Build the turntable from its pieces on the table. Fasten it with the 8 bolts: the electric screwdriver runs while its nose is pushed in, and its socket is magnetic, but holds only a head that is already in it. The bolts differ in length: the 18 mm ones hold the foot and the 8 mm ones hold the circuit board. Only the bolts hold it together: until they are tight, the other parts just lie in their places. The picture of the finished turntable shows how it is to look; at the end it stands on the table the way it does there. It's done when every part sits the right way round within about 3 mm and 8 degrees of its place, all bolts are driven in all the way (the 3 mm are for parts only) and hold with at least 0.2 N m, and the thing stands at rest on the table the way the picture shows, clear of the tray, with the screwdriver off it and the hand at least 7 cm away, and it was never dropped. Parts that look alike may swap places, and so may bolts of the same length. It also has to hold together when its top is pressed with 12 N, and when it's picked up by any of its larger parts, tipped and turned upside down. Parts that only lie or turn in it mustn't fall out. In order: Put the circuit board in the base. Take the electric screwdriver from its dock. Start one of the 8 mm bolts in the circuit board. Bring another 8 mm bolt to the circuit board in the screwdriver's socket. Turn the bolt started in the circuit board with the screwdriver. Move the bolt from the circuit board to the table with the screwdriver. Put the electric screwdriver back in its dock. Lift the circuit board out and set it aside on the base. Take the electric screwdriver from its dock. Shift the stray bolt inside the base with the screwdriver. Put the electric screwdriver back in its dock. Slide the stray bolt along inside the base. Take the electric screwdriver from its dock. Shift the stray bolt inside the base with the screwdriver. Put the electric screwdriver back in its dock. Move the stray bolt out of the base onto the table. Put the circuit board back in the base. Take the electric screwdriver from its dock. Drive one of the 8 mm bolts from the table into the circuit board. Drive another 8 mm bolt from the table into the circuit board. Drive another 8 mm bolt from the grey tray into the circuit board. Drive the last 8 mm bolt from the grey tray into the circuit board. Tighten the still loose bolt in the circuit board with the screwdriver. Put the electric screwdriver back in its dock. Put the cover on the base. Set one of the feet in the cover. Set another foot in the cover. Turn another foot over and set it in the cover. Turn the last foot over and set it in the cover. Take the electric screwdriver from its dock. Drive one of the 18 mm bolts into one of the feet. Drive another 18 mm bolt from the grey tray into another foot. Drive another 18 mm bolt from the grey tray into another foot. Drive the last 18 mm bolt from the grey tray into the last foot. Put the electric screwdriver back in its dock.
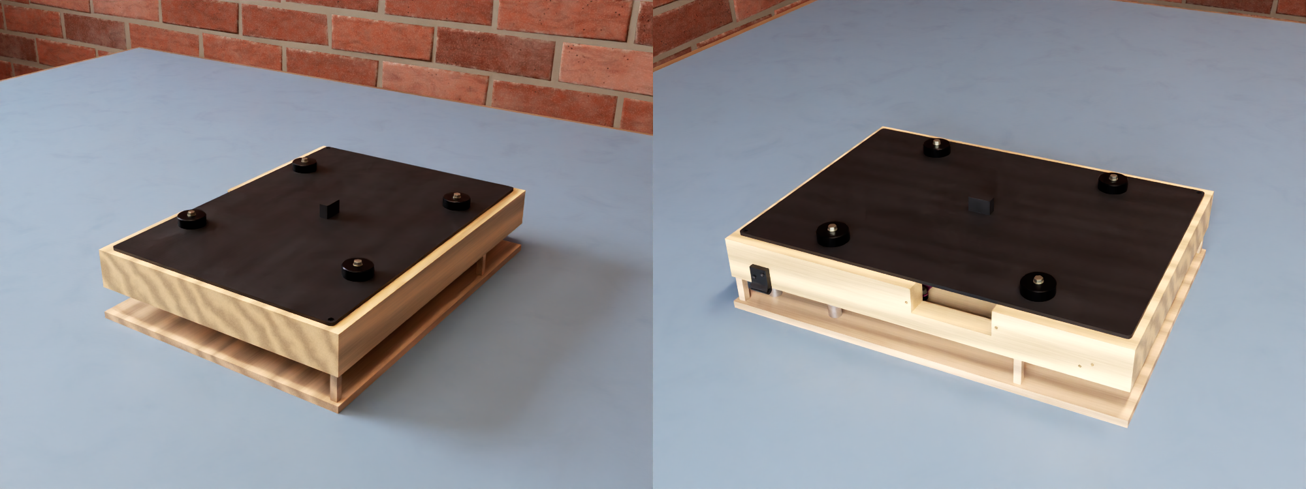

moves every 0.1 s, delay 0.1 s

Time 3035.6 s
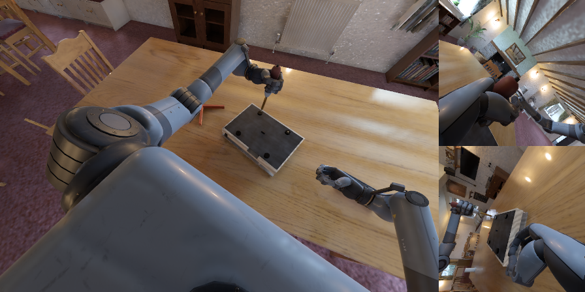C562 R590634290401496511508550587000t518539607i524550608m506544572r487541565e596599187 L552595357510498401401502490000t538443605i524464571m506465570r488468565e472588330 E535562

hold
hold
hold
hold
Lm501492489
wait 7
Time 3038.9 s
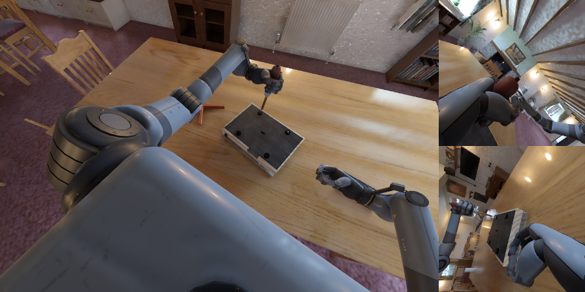C562 R590634290401496511508550587000t518539607i524550608m506544572r487541565e596599187 L552595357510498401401502490000t538443605i524463571m506464570r488468565e472588330 E535562

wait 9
Lr499490490
hold
hold
hold
hold
hold
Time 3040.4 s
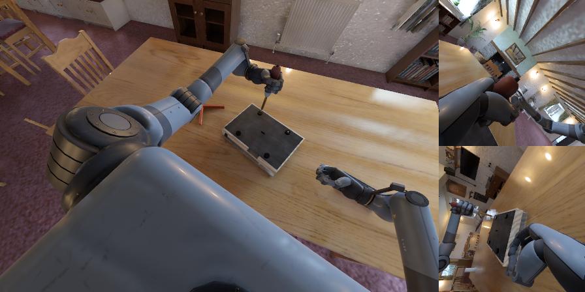C562 R590634290401496511508550587000t518539607i524550608m506544572r487541565e596599187 L552595357510498401401502490000t538443605i524463571m506464570r488468565e472588330 E535562

hold
Lm501492488
Lm501492488
hold
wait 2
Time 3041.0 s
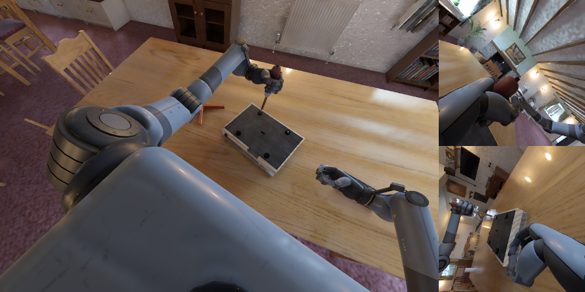C562 R590634290401496511508550587000t518539607i524550608m506544572r487541565e596599187 L552595357510498401401502490000t538443605i524463571m506464570r488468565e472588330 E535562

hold
hold
Li501491485
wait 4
Lm501492487
Lm501492487
hold
Lm501492488
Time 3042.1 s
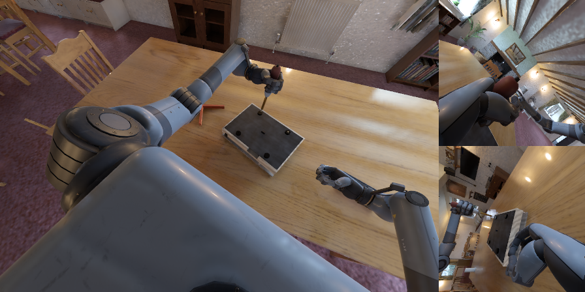C562 R590634290401496511508550587000t518539607i524550608m506544572r487541565e596599187 L552595357510498401401502490000t538443605i524464571m506465570r488468565e472588330 E535562

Lm501492488
Lm501492488
Lm501492488
Lm501492488
Lm501492488
Lm501492488
Lm501492488
Lm501492488
Lm501492488
Lm501492488
Lm501492488
Lm501492488
Lm501492488
Lm501492488
Lm501492488
Lm501492488
Lm501492488
Lm501492488
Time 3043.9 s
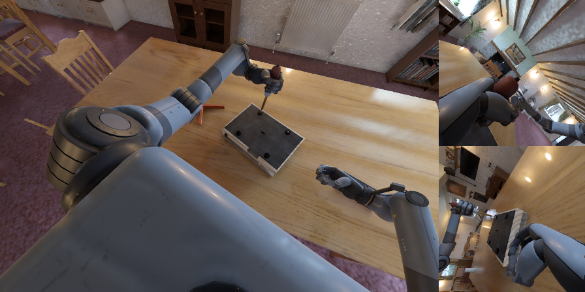C562 R590634290401496511508550587000t518539607i524550608m506544572r487541565e596599187 L552595357510498401401502490000t538443605i524464571m506465570r488468565e472588330 E535562

L500500500m501492488
L500501500m501492488
L500502500m501492488
L499502500m501492488
L499502499501500501500m501492488
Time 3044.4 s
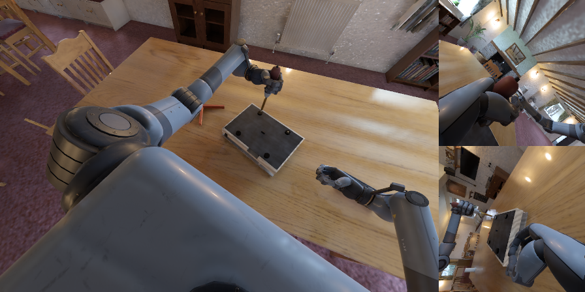C562 R590634290401496511508550587000t518539607i524550608m506544572r487541565e596599187 L552596357510498401401502490000t538443605i524464571m506465570r488468565e472587330 E535562

L500502499m501492488
L501501499m501492488
L501500500m501492488
Lm501492488
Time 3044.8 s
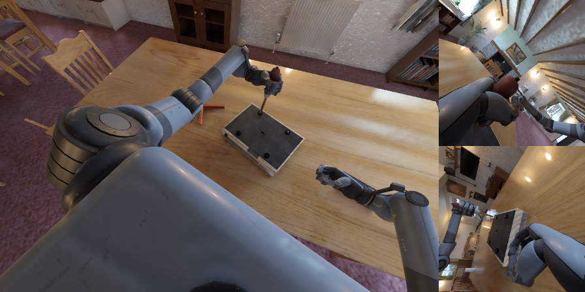C562 R590634290401496511508550587000t518539607i524550608m506544572r487541565e596599187 L552597357510498401401501490000t538443605i524464571m506465570r488468565e473587330 E535562

L498499500m501492488
L497499498m501492488
L498499497m501492488
L500499497m501492488
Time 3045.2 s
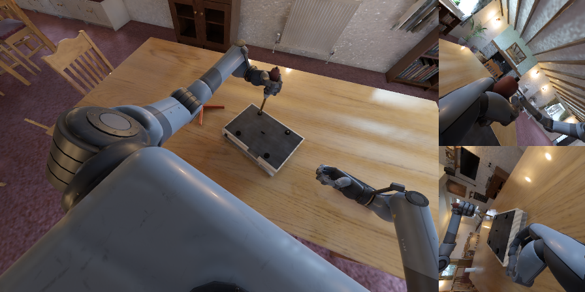C562 R590634290401496511508550587000t518539607i524550608m506544572r487541565e596599187 L551597357510499401400501490000t538443605i524464571m506465570r488468565e472588330 E535562

L502499499m501492488
L503498501m501492488
L501499503m501492488
L498500502
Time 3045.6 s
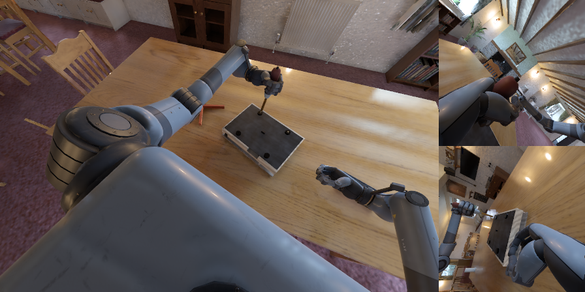C562 R590634290401496511508550587000t518539607i524550608m506544572r487541565e596599187 L552597357510498401401501490000t538443605i524464571m506465570r488468565e473587330 E535562

L496499500
L496499498i501491486
L499499496
L502500497
